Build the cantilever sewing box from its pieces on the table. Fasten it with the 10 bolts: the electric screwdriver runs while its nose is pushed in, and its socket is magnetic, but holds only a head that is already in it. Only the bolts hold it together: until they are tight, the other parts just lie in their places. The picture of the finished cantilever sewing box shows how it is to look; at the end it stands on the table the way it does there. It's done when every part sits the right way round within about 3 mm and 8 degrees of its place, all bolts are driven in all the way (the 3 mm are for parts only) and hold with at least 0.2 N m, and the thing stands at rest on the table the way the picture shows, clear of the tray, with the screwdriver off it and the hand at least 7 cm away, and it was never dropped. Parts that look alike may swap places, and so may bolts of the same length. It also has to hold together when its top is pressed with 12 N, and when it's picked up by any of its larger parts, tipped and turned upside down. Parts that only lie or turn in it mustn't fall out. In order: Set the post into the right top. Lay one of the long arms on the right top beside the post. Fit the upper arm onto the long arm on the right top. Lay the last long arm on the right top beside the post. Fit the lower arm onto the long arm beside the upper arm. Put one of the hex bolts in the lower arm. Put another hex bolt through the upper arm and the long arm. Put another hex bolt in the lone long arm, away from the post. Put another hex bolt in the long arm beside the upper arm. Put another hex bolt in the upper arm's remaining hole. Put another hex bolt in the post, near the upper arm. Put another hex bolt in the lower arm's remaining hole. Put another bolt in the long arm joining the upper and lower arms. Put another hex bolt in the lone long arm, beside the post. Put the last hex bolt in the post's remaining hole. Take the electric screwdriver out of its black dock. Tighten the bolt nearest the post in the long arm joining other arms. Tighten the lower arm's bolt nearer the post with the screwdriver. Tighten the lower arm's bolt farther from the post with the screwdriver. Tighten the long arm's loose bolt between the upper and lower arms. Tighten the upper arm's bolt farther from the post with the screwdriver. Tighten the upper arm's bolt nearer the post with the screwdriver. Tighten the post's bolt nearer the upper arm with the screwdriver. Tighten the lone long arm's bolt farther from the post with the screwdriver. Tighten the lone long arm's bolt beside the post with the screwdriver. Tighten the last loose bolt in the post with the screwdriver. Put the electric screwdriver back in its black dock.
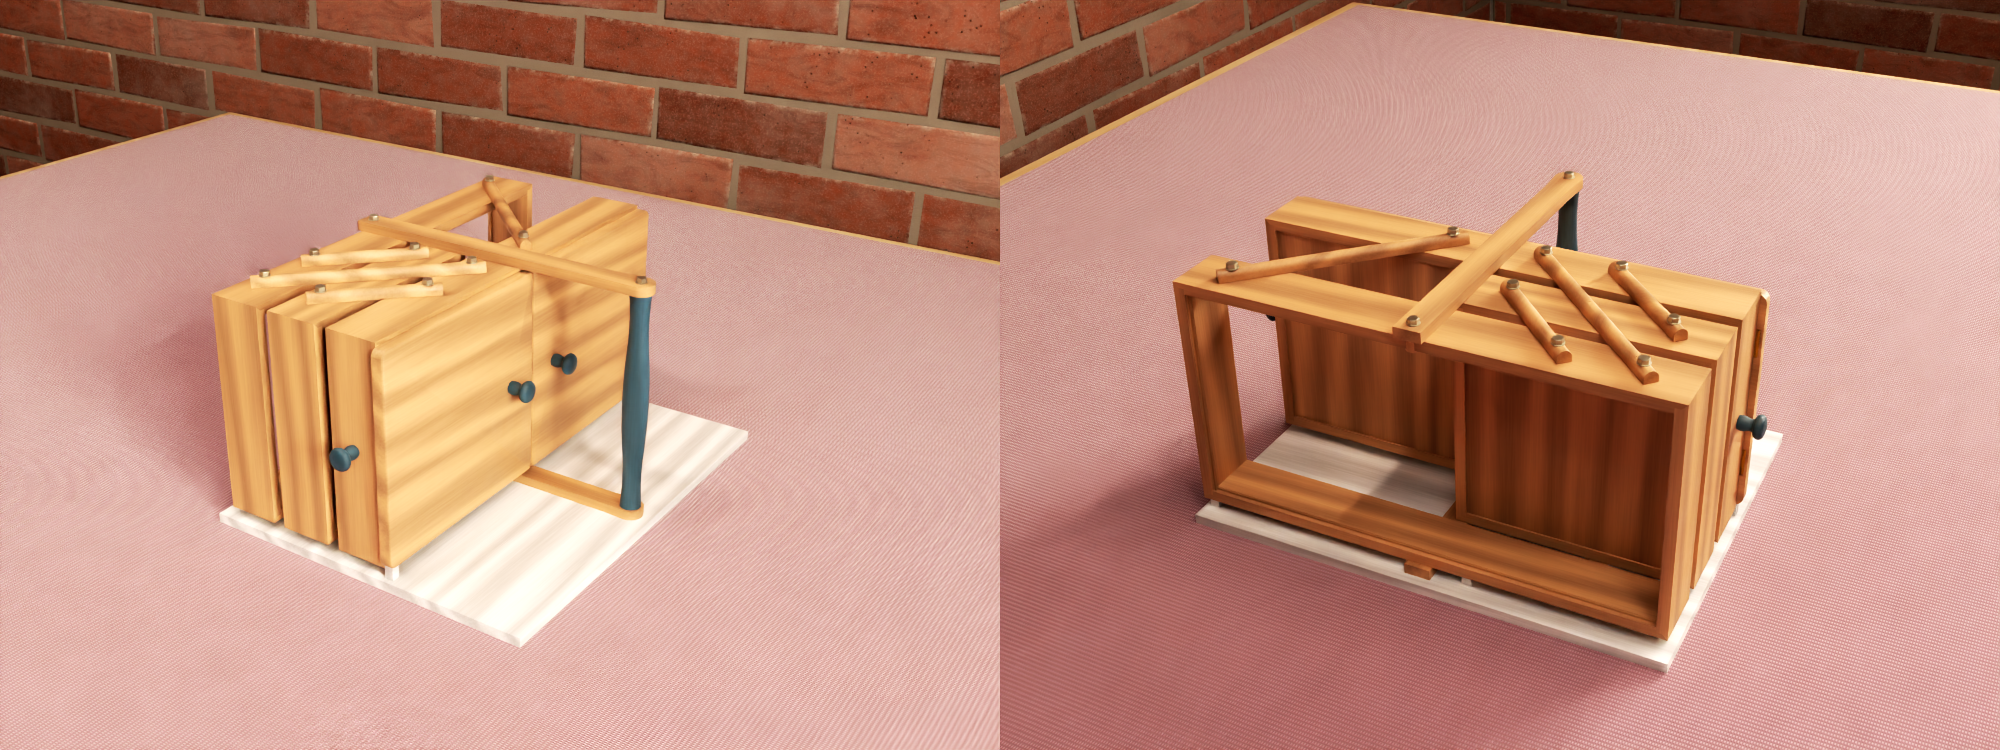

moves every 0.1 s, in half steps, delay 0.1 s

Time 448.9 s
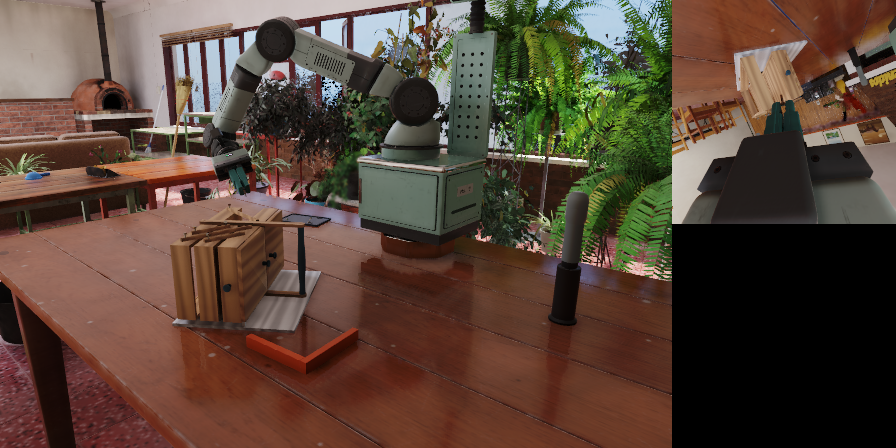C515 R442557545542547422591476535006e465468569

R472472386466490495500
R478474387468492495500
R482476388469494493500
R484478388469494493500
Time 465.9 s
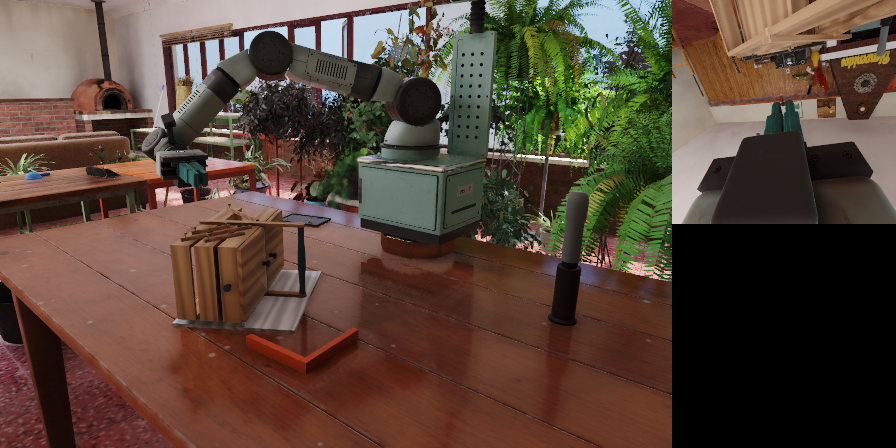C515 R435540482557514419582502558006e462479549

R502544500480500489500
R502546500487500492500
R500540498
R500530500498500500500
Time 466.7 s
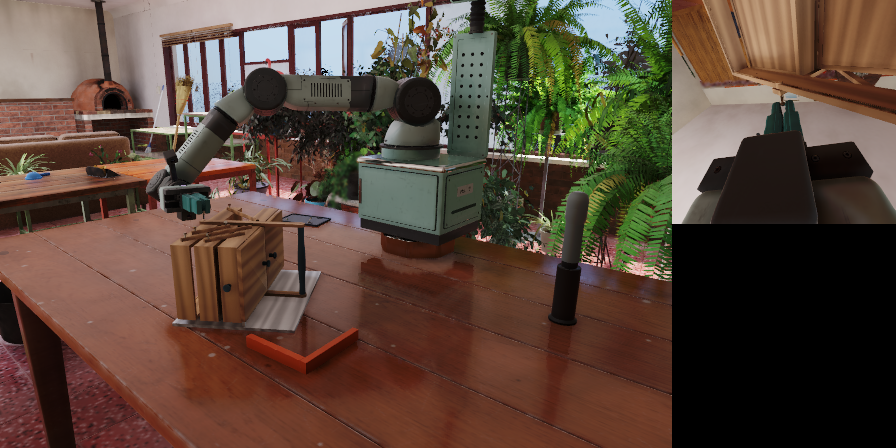C515 R435553481557499418582504557006e458499550

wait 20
R500502500
R500504502
R500506502
R500506500
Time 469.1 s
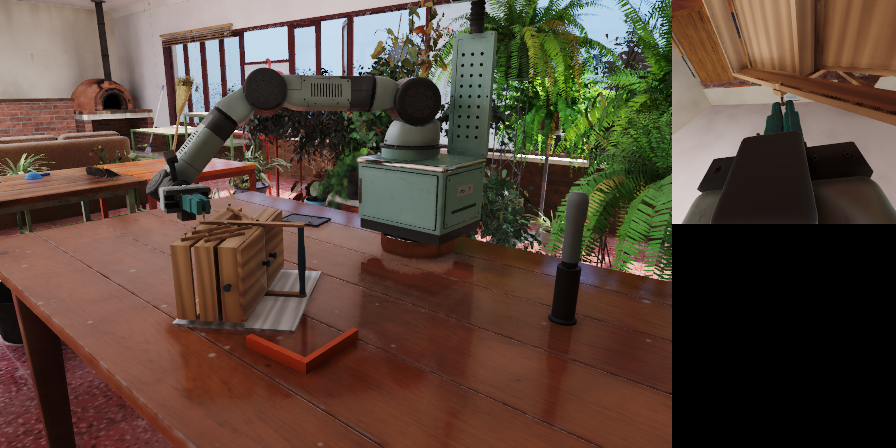C515 R435553481557500418582504557006e458499550

hold
hold
R500502500
hold
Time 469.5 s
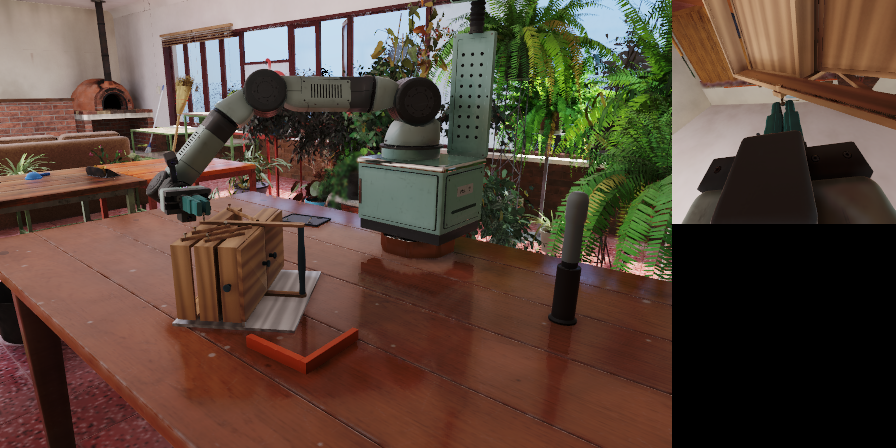C515 R435554481557499418582504557006e458500550

hold
hold
R500504500
R500506500
R500508500
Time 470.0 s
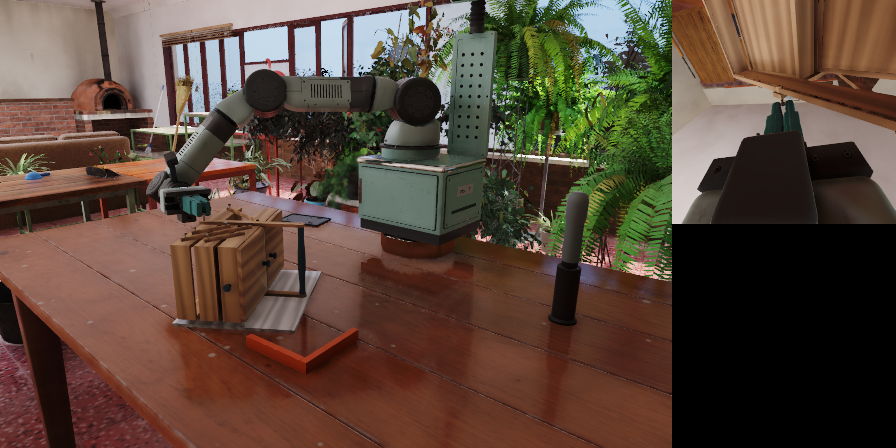C515 R435554482557500418582504557006e458500550

R500508500500500500514
R500504500500500500506
hold
hold
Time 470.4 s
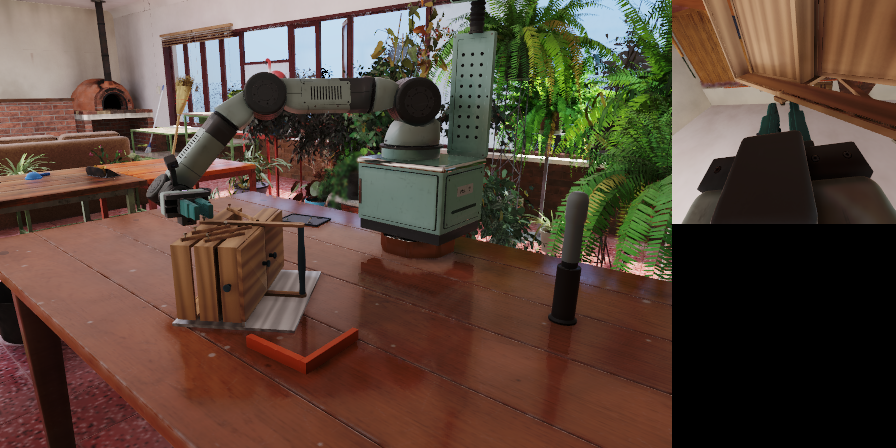C515 R435556482557500418582504557020e458501550

hold
hold
hold
hold
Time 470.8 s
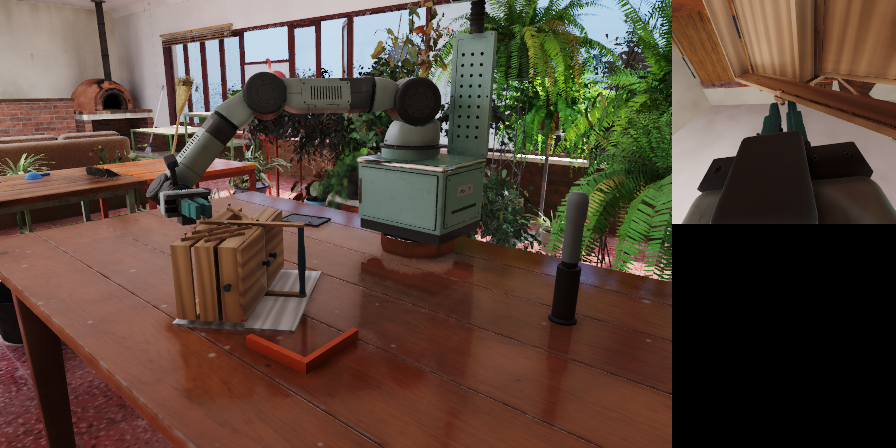C515 R435556482557500418582504557012e458501550

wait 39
R498492502
R497482506
R496464510
R500450514502500502500
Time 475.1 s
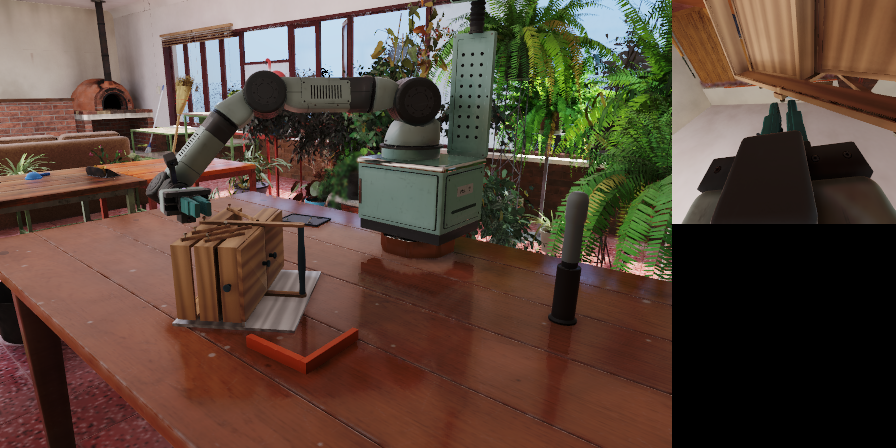C515 R435554482557500418582504557012e458500550

R500452535507500507500
R502464563512500512500
R504484590516498517500
R508498603519498521500e515434533
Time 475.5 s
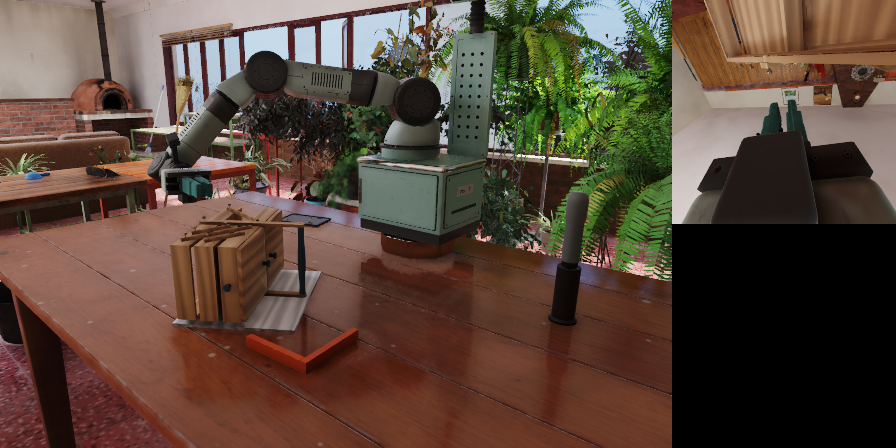C515 R435546487557504418582505557012e459487554

R512510611520498524500
R515516610520496524500
R516522614522496524500
R518524612522496524500
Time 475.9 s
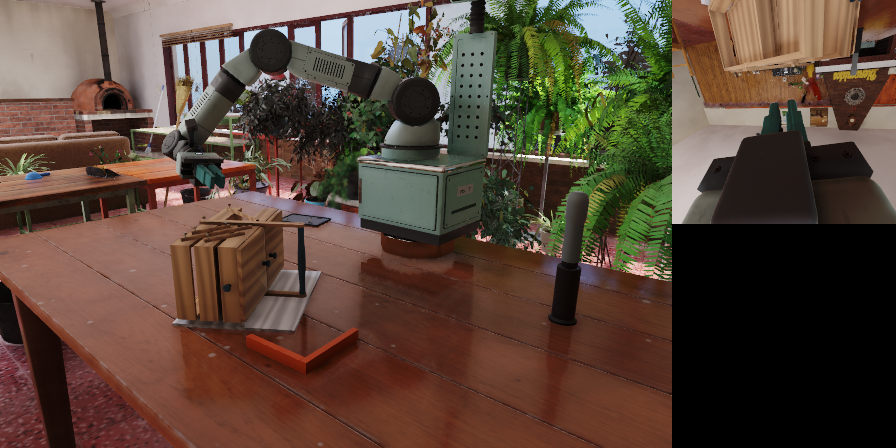C515 R437546511555526421580510559012e462474562

R523526611522494524500
R525530609522494524500
R528530604523494522500
R530532604523494522500
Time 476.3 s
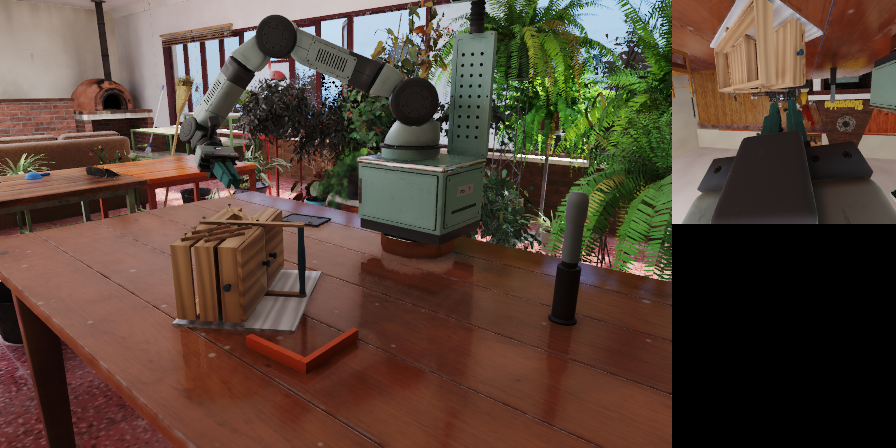C515 R441552534551547428576514563012e466465568

R532534604524494524500
R533534609524494524500
R536534605524492524500
R540538606526492525500
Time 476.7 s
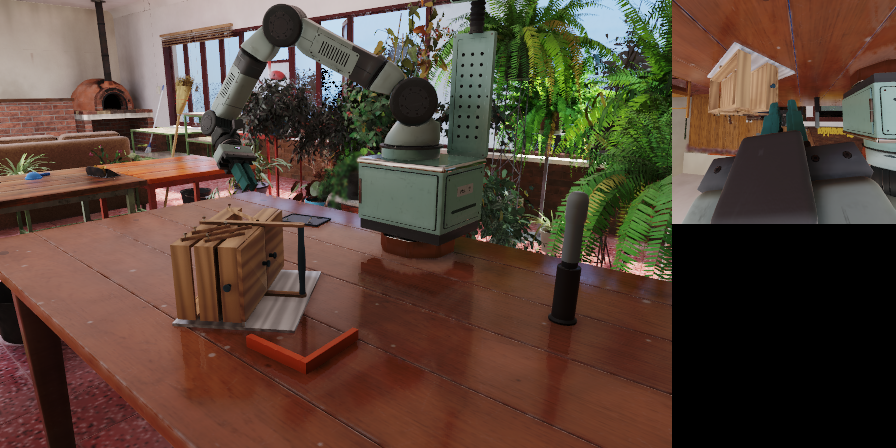C515 R447558555544565439571516568012e470458573

R543540600526492525500
R544540604526492525500
R545540600527492523500
R547542601529492523500
